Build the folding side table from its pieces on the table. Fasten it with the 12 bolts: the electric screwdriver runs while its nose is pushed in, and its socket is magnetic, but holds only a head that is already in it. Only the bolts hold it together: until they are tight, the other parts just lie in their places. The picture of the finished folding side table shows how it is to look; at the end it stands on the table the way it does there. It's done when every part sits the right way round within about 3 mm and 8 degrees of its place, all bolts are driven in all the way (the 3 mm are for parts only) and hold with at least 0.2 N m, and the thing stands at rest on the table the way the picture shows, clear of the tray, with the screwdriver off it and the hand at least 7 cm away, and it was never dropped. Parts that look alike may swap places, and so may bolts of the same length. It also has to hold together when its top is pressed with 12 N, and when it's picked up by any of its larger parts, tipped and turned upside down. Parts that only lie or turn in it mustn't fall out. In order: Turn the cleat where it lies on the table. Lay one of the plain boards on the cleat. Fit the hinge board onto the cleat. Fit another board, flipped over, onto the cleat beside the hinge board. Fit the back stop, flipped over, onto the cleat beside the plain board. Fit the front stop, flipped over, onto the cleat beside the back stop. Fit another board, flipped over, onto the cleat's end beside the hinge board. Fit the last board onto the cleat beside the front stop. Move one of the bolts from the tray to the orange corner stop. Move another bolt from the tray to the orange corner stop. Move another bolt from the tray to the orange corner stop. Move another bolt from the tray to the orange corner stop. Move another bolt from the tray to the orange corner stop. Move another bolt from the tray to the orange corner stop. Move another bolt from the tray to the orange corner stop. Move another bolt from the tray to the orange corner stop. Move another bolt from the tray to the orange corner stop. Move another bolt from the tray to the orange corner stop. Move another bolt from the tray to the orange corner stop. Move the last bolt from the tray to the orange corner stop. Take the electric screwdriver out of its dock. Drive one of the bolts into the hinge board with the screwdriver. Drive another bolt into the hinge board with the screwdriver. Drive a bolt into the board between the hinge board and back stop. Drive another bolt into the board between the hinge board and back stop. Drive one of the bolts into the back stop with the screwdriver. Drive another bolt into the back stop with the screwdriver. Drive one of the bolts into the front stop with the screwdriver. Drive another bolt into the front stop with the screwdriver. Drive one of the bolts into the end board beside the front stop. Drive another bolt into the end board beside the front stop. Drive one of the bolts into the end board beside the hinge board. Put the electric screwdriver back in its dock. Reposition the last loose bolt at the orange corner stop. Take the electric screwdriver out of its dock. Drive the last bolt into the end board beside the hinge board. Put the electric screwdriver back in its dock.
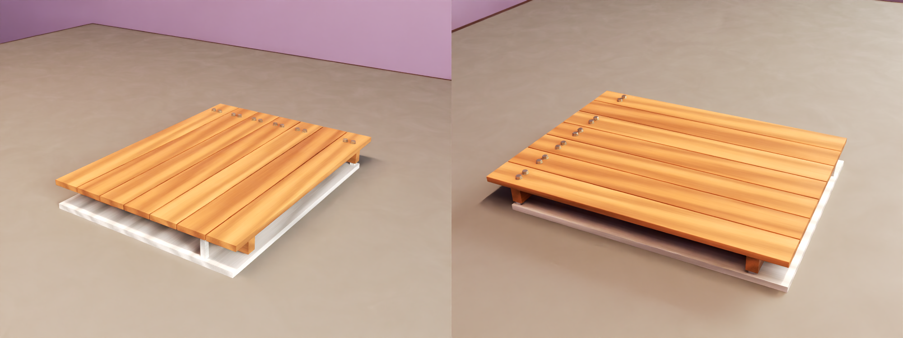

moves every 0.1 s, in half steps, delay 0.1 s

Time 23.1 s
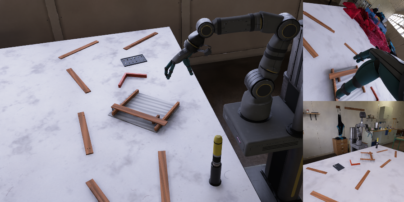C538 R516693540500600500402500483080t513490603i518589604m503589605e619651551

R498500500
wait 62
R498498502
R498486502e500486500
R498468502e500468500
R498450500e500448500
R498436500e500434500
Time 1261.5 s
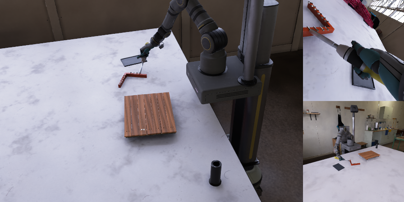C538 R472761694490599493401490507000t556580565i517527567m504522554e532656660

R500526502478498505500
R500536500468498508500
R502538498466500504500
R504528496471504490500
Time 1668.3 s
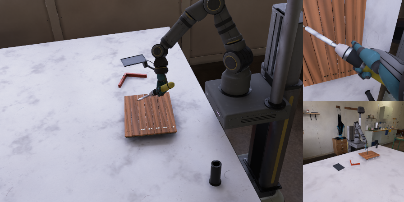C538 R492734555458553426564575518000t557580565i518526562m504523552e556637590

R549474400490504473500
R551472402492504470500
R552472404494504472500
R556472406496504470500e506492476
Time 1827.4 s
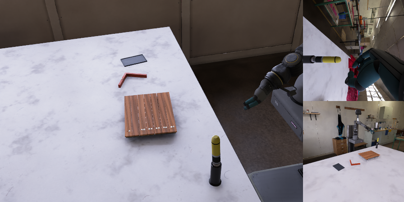C538 R569693476434573518452478415004t515527590i515552592m506536562e670632532

R490556471519490511500
R488548467515490513500e429492495
R489544461515490513500
R487552457515490515500
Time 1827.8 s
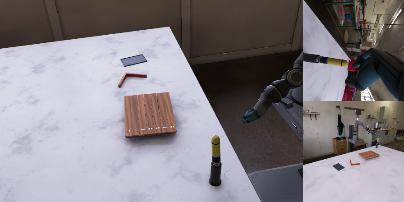C538 R567701472430568522456483412004t515527590i515552592m506536562e663631530

R485566455519490515500
R483582453521490515500
R481588453523490512500
R483592451523490512500
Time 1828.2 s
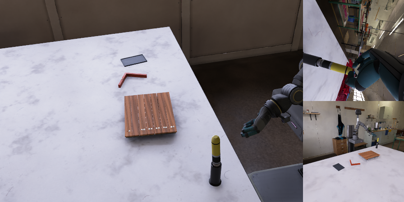C538 R564712464423558525462490408004t515527590i515552592m506536562e661638514

R485590453523490512500
R485588455521490513500
R487584457521490513500
R487574461519492511500e501578430
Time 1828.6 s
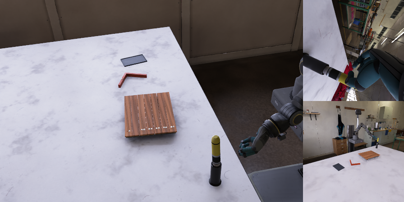C538 R562725457418549528467499405004t515527590i515552592m506536562e659649499

R490560467515494509500
R495542478510496505500
R497522488
R498510496502498502500
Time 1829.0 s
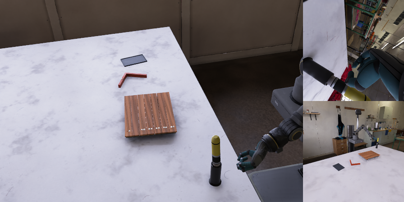C538 R561733453415544529470505405004t515527590i515552592m506536562e660657492

R498502500
hold
hold
hold
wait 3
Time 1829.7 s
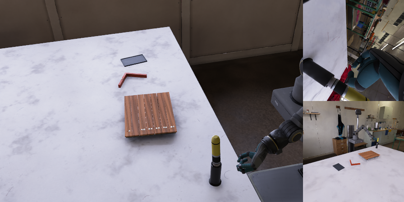C538 R561733452415543529470505405004t515527590i515552592m506536562e660658492

Rt506503502i500502500m499501502
Rt525514501i501507499m499505511
Rt537528493i503512498m498516523
Rt534540481i504512497m498528526
Rt518541473m500524518
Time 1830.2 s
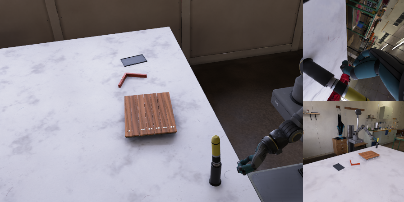C538 R561733452415543529470505405000t553552586i518563590m504551585e660658492

Rt501528481i502504498m500515508
Rt496514490i501502499m501510503
Rt496505498
Rt498502500
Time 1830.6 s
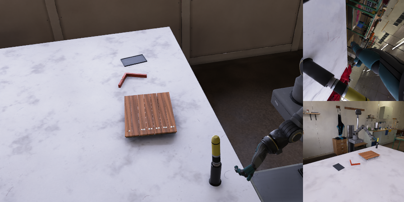C538 R561733452415543529470505405000t556579567i519567588m504568593e660658492

hold
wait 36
R492500503
R482498505500500498500
R467498512500500496500
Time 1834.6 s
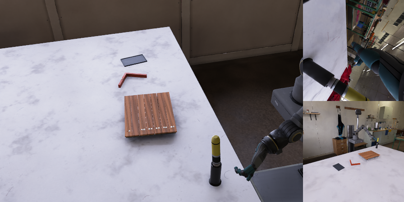C538 R560733452415543529470505405000t554580567i520567588m504570593e659658492

R451498521500500494500
R438500526500500494500
R428500531500500494500
R426500531
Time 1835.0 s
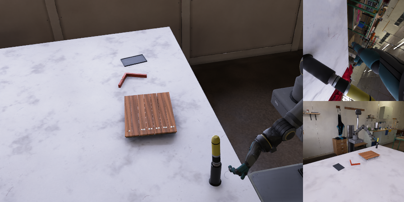C538 R554733455416545529470506405000t554580567i520567588m504570593e654657493

R428498533
R434500533
R440498532
R454500531
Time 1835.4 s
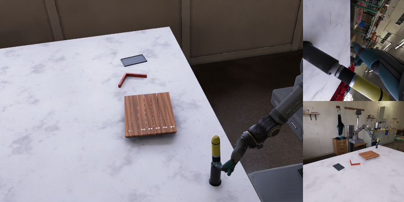C538 R544733459416547529470506405000t554580567i520567588m504570593e643656495

R468498530
R482498529
R492498529
R498500526
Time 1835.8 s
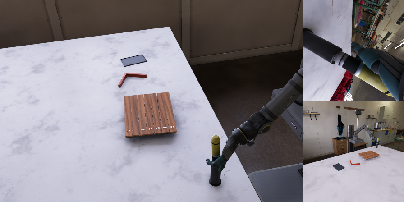C538 R538733464416547529470506405000t554580567i520567588m504570593e638655497

R500498522
R499500518
hold
R499500508
